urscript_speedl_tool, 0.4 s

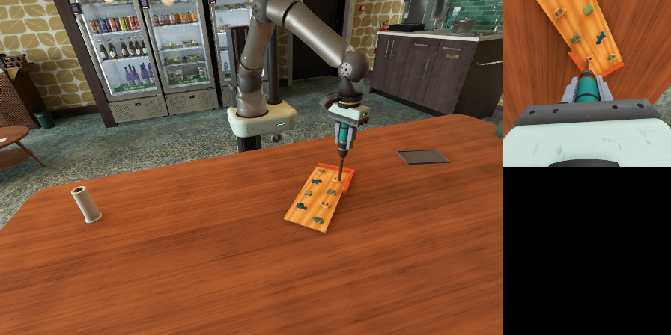R 262 364 701, 1 100 0, -53 0 85, 33. Base. Camera 522, -4 53 85, 100 8 0

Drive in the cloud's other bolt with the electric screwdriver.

speedl(in_tool([-0.002, -0.002, -0.012, 0.00, 0.00, 0.00]), a=5)
rq_move(202)
set_base([0.000, 0.000, 0.000])
